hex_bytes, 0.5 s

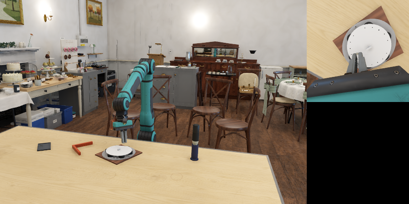R -167 597 1508, 10 98 -16, -86 0 -50, 6. Base. Camera 671, 0 23 97, 100 -2 0

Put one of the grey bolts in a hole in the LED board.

8227759077FF810800FFF800800800
